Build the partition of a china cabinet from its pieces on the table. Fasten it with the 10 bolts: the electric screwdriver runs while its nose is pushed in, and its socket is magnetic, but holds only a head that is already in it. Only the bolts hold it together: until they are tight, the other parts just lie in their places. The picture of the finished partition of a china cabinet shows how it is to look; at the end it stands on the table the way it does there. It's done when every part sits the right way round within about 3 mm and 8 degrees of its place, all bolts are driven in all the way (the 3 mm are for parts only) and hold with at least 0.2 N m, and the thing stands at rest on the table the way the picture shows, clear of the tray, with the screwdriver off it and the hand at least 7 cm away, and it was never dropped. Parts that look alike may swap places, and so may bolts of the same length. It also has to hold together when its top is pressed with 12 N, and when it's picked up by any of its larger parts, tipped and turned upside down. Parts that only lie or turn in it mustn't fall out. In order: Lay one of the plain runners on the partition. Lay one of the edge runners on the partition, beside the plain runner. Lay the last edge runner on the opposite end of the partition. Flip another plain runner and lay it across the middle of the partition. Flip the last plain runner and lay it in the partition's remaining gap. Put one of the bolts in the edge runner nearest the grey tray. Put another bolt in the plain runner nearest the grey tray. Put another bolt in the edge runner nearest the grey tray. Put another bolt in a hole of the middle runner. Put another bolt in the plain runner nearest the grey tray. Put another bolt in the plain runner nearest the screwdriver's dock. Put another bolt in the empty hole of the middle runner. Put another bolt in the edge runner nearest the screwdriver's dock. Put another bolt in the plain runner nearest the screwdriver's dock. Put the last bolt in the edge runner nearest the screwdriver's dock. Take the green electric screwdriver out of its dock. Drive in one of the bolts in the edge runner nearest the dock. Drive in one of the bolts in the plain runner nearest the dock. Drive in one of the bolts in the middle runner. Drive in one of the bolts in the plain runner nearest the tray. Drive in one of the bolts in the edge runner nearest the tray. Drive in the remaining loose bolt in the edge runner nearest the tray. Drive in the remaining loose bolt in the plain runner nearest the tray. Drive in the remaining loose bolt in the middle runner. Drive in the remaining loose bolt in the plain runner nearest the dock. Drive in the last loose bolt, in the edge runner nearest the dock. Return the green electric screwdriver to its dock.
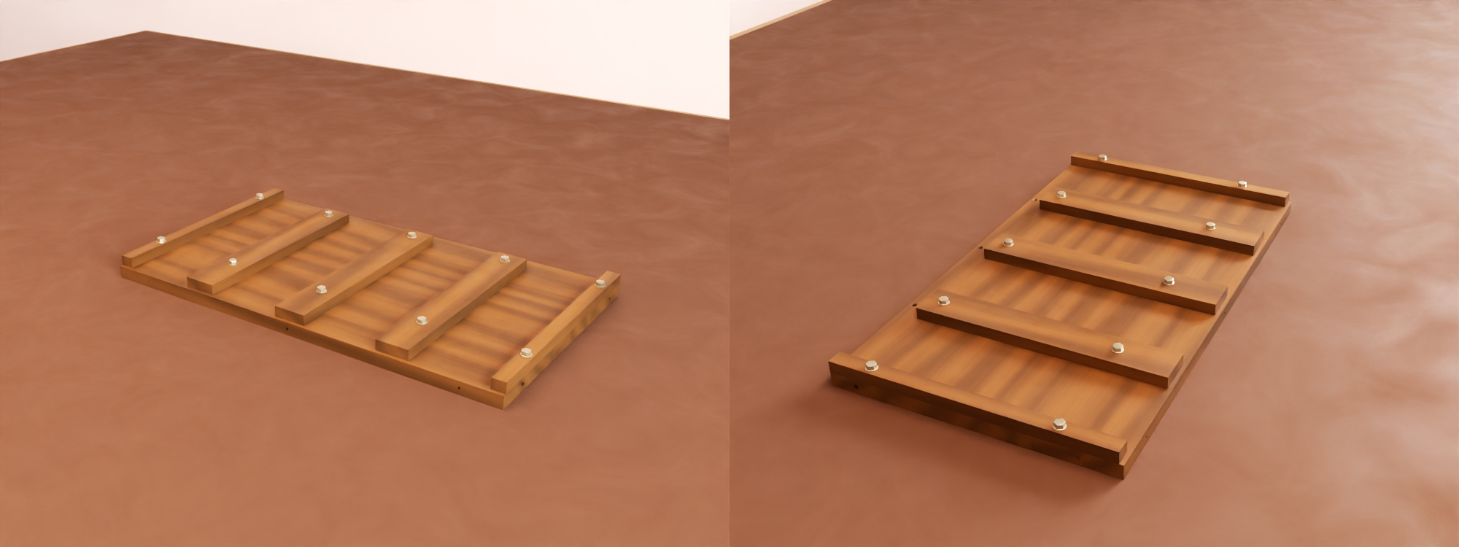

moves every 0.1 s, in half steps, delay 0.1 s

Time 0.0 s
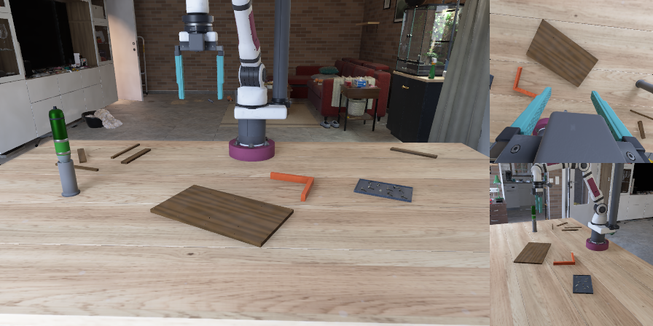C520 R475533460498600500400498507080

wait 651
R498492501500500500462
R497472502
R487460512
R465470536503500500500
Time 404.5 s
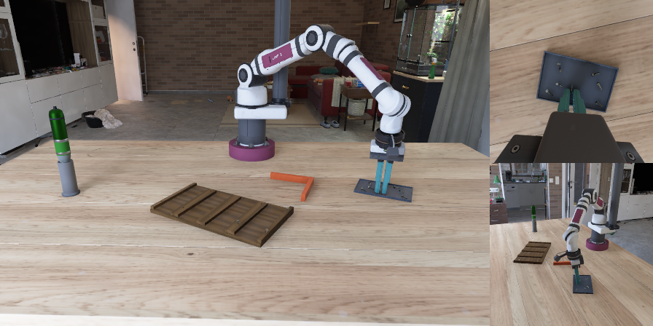C520 R592600471507599515593499463006

R464446482498508511500
R437446472496514521500
R418458467492518526500
R410470467492522529500
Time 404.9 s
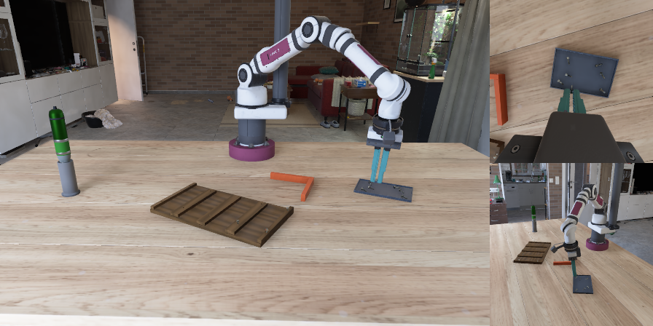C520 R585589467501599513591505458006

R409478465491522532500
R413482467490520533500
R413484470490520533500
R414486475490522533500
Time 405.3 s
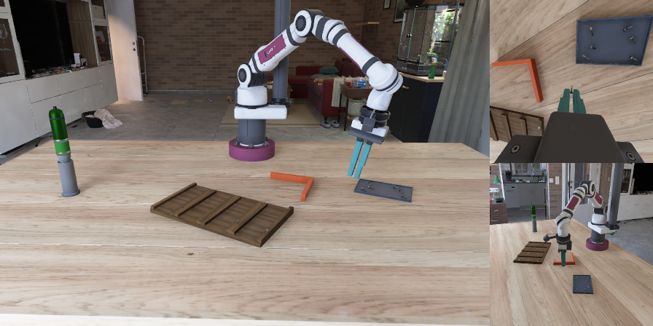C520 R566583460482598507580519444006

R416488475487522532500
R417490472485520534500
R418494474487518532500
R422496476486518531500
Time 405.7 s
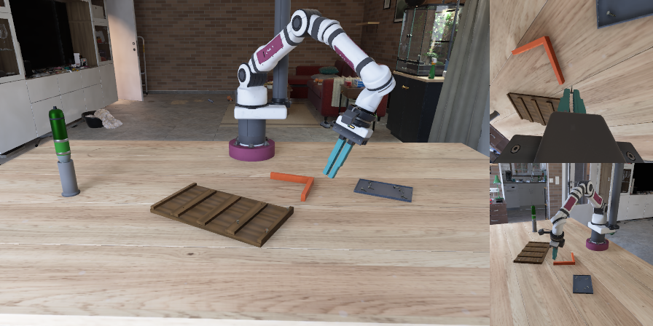C520 R549580455461592503565530430006

R425494476484518532500
R425494476484518532500
R422496476481518532500
R422498476481518532500
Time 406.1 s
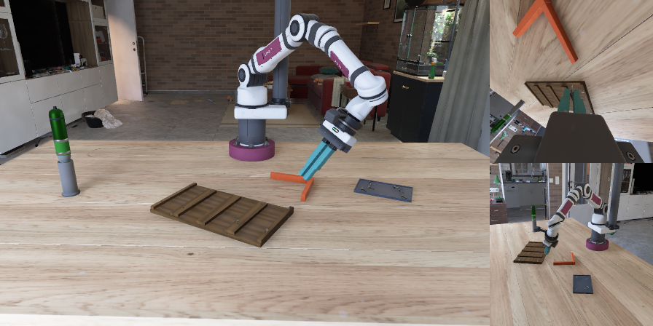C520 R534579450444583501550534420006

R421500474481518532500
R422500473480516530500
R422500473479516528500
R422502473479516528500
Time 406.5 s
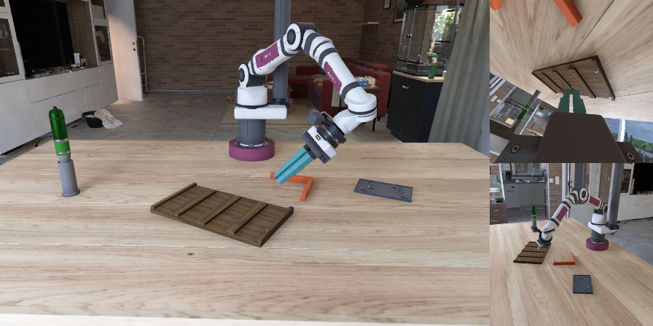C520 R516578445426567499529530409006

R421508474479516528500
R421510474476516528500
R419512475475516526500
R419514478476514525500
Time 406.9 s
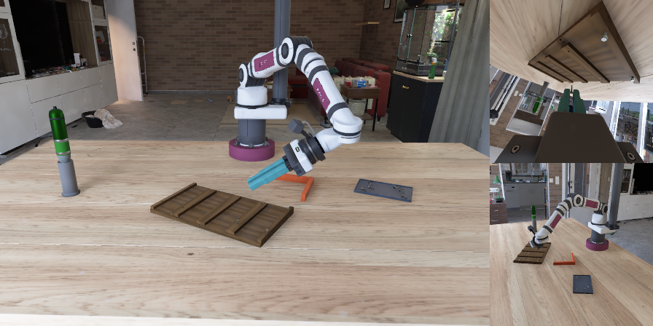C520 R502579440416553500514521403006

R425514484477512522500
R433518488477512520500
R444524489482510516500
R457530490487506512500
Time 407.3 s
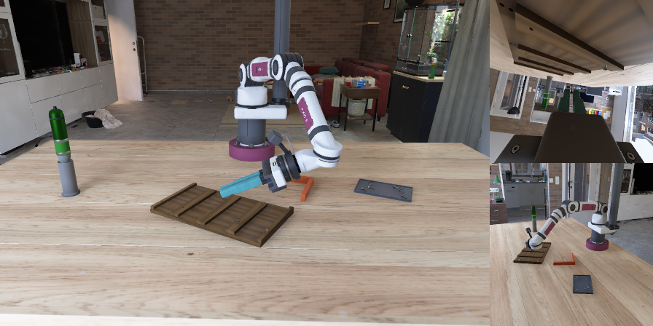C520 R484583436407537502499503400006

R475532494492502509500
R489528498495500504500
R496522498
R499514498
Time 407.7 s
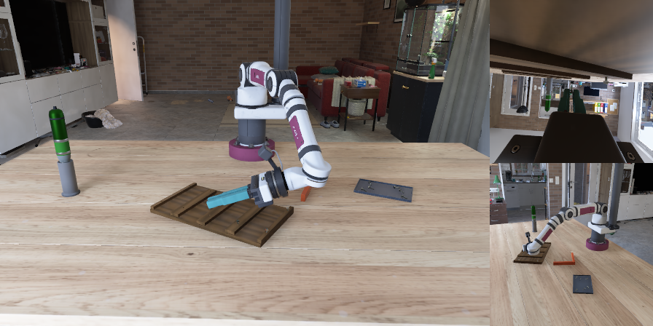C520 R478589434405532503496496400006

R502506499
hold
hold
hold
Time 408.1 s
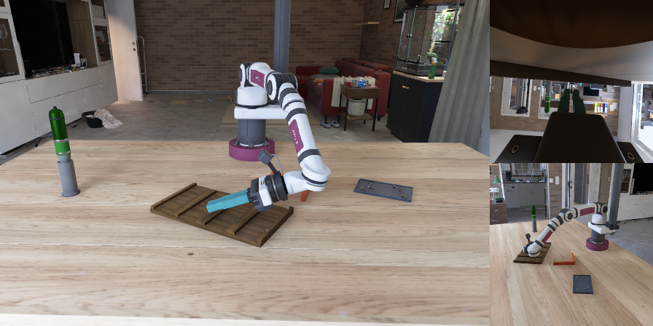C520 R478591434405532502496495400006

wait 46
R499504498
R499506498
R500506500
R500506500
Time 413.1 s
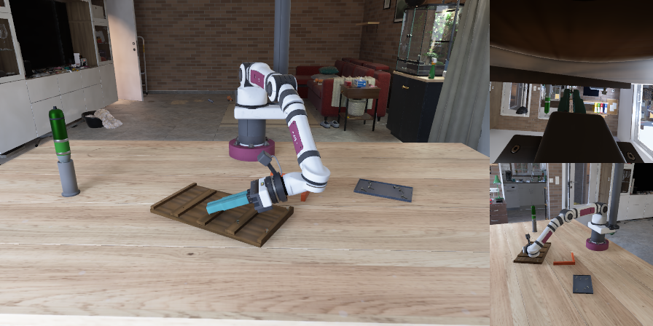C520 R478592434405532502496496400006

R500506500
R500504500
hold
hold
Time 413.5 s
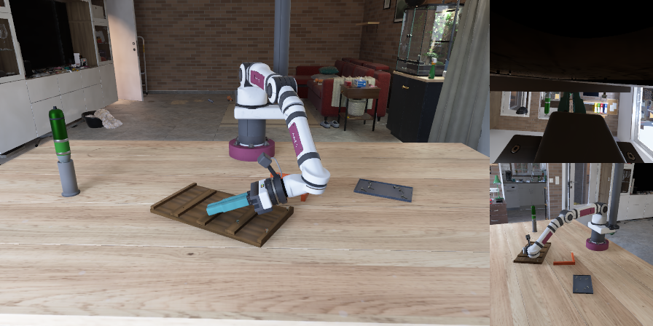C520 R478593434405532502496495400006

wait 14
R500502500
hold
R500504500
R500506500
hold
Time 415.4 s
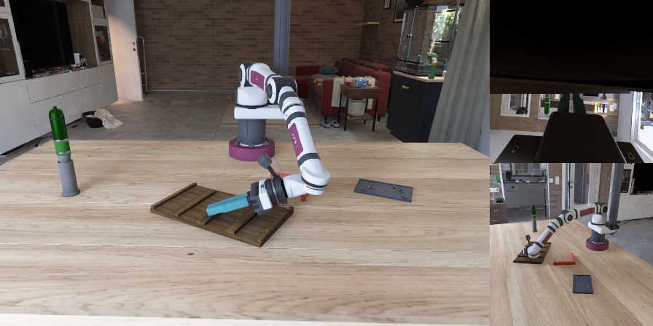C520 R478593434405532502496495400006

R500502500500500500509
R500500500
hold
hold
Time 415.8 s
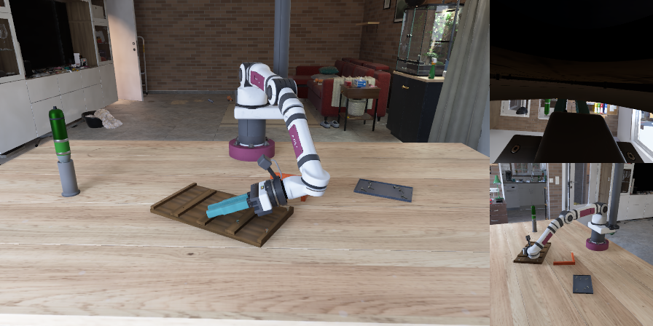C520 R478594434405532502496495400015

hold
hold
hold
hold
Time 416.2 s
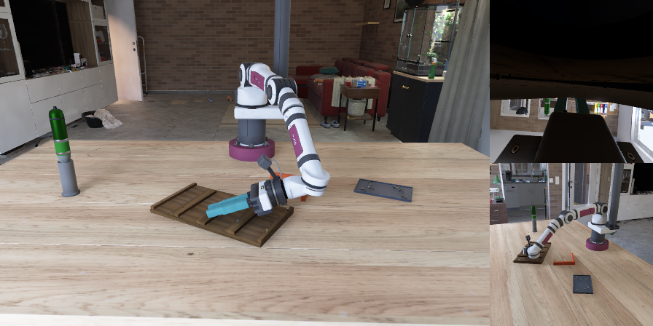C520 R478594434405532502496495400015

hold
hold
hold
hold
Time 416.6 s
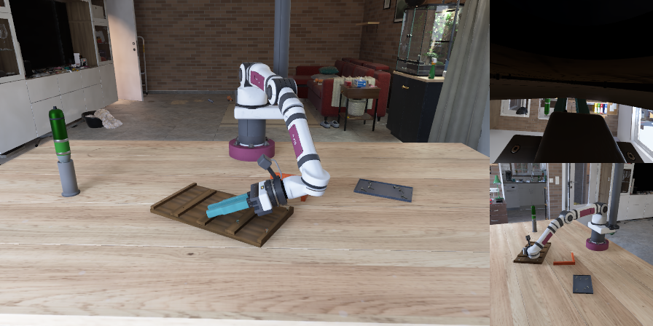C520 R478594434405532502496495400015

hold
hold
hold
hold
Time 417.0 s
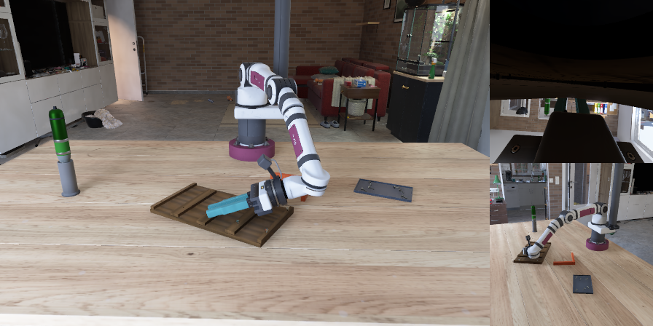C520 R478594434405532502496495400015

hold
hold
hold
hold
